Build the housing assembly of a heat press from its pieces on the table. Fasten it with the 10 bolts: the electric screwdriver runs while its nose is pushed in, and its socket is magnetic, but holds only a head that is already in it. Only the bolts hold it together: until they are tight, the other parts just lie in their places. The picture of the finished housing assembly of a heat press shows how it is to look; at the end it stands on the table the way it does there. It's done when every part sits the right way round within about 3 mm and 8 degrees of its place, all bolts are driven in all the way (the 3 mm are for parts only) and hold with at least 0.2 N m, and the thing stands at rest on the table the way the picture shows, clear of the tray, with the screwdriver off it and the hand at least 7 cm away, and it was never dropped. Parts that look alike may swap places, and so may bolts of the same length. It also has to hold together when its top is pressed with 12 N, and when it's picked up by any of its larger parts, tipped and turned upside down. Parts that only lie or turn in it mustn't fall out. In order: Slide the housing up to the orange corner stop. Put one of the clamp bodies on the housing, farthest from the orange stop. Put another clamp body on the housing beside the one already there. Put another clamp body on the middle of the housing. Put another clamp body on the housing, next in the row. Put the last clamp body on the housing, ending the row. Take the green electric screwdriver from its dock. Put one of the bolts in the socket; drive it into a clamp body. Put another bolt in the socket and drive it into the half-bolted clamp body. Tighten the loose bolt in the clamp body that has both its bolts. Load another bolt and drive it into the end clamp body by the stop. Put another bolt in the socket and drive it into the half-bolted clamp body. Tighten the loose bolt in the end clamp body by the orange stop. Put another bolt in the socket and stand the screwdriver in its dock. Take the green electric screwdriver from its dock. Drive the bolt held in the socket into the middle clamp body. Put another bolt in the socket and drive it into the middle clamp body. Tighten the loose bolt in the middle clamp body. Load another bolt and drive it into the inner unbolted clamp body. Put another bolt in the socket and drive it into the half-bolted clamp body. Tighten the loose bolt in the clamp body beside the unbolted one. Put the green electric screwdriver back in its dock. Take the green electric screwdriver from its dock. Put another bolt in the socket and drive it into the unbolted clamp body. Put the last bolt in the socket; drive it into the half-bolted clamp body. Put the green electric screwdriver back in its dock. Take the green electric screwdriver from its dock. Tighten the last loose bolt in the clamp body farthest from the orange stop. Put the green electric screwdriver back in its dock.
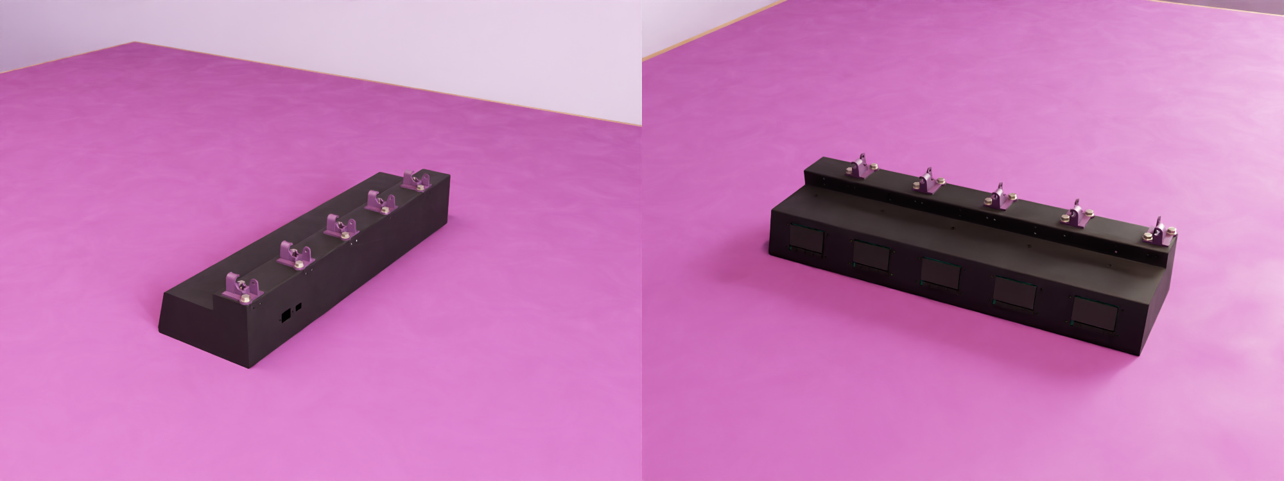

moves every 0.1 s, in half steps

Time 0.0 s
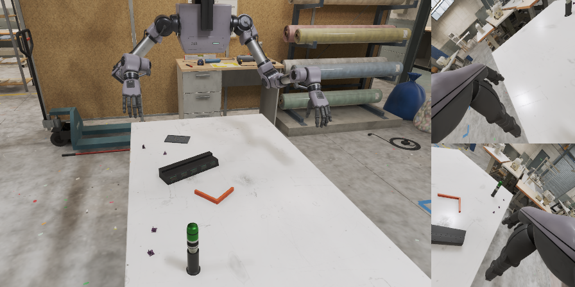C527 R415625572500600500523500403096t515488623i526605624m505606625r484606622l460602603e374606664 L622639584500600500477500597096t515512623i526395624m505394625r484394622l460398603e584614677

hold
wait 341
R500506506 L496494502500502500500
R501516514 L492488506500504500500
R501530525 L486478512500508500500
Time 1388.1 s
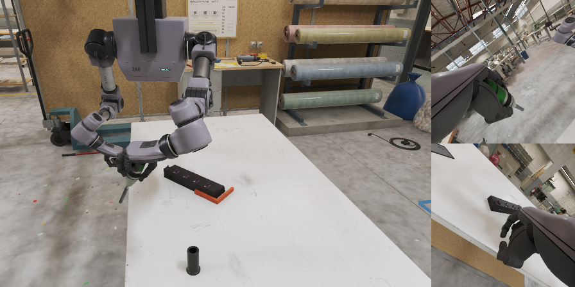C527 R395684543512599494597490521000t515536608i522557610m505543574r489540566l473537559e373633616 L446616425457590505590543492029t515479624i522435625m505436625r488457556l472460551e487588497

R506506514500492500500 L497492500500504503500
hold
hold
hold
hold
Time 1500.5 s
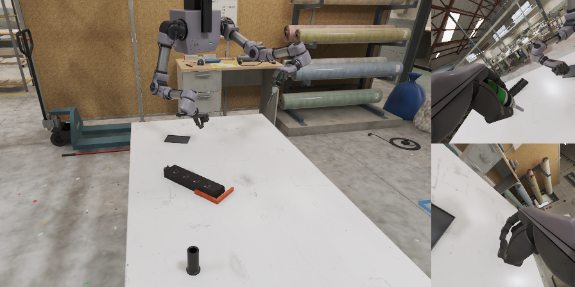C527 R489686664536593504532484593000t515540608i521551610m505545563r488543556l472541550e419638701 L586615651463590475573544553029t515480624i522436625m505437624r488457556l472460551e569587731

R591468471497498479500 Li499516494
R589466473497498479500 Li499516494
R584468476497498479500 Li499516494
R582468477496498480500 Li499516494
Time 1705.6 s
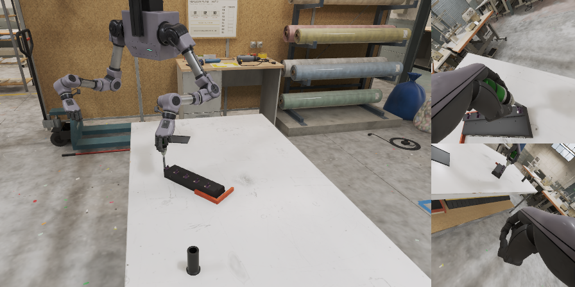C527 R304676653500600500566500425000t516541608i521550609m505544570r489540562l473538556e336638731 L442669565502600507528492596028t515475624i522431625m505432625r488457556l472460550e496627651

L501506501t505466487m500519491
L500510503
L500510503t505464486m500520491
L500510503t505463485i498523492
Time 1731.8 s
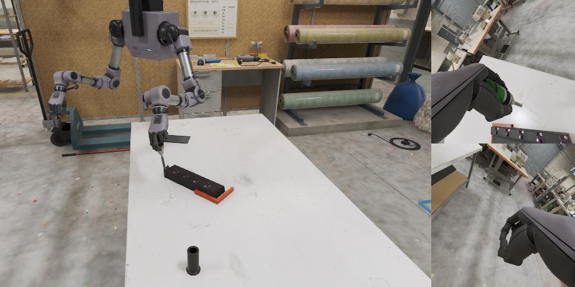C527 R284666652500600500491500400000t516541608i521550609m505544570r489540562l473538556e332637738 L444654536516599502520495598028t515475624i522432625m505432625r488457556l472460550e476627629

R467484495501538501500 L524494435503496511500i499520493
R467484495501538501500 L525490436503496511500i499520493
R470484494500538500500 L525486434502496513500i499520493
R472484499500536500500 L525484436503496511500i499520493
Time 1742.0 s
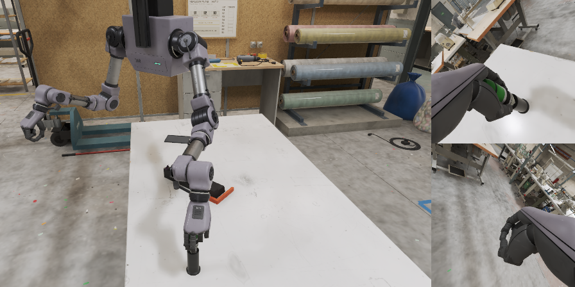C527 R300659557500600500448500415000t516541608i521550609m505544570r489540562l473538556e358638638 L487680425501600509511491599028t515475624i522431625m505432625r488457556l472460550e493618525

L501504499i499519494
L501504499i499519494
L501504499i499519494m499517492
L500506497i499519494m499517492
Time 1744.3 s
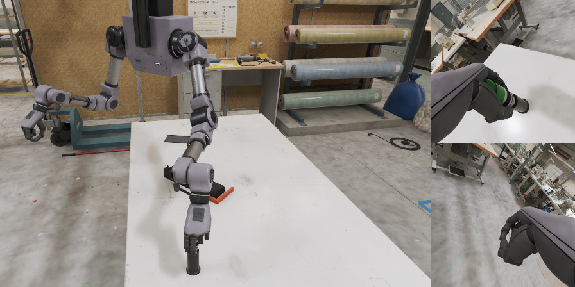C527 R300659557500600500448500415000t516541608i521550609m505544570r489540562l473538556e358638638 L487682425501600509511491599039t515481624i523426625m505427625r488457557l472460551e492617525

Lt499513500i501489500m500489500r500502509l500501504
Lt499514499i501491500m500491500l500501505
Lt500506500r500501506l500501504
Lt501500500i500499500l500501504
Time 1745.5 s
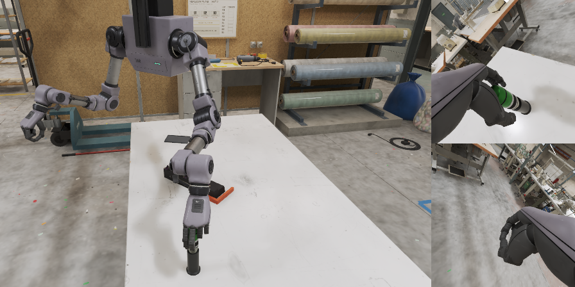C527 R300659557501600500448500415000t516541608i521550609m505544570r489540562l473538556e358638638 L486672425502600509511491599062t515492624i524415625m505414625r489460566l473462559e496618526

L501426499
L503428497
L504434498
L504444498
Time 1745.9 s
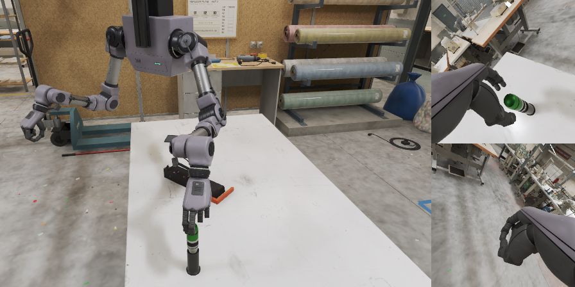C527 R300659557501600500448500415000t516541608i521550609m505544570r489540562l473538556e358638638 L487657425502600509511491599062t515492624i524415625m505414625r489460566l473462559e501615525

L503458500
L500472500
hold
hold
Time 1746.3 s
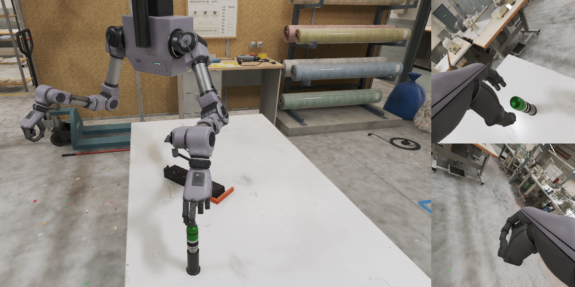C527 R300659557500600500448500415000t516541608i521550609m505544570r489540562l473538556e358638638 L487650425501600509511491599062t515492624i524415625m505414625r489460566l473462559e503613524

L500500500
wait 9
Rt500498500i500502500m500499501r500500501
Rt500490501i501512501m500499502r500500502l500500502
Rt500482501i502521501m500500504r500500504l500499503
Rt500482501i502520501
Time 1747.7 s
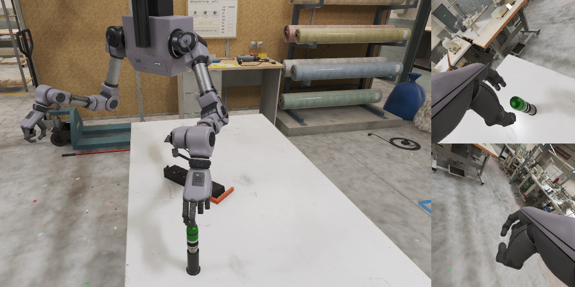C527 R300659557500600500448500415010t516529609i523565610m505543573r489540565l473538559e358638638 L487650425501600509511491599062t515492624i524415625m505414625r489460566l473462559e503613524

Rt500487501i501513500
Rt500493500m500500501
Rt500497499
hold
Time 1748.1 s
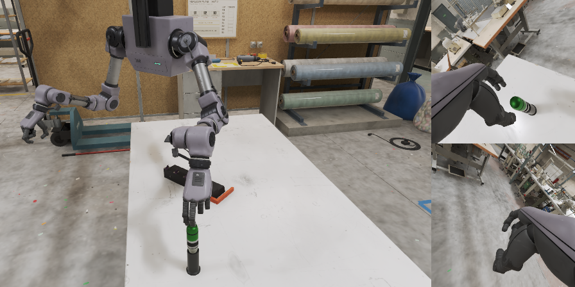C527 R300659557500600500448500415024t515519609i523574610m505544574r489540566l473537559e358638638 L487650425501600509511491599062t515492624i524415625m505414625r489460566l473462559e503613524

hold
hold
hold
hold
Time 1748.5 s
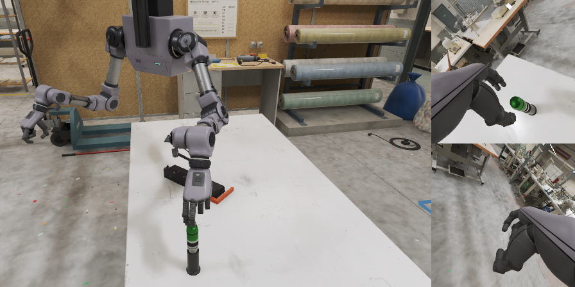C527 R300659557500600500448500415024t515519608i523574610m505544574r489540566l473537559e358638638 L487650425501600509511491599062t515492624i524415625m505414625r489460566l473462559e503613524

hold
hold
hold
hold
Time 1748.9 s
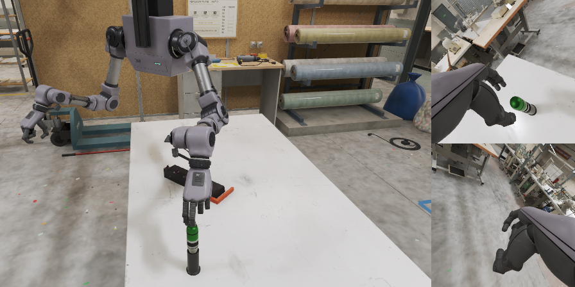C527 R300659557500600500448500415024t515519608i523574610m505544574r489540566l473537559e358638638 L487650425501600509511491599062t515492624i524415625m505414625r489460566l473462559e503613524

done
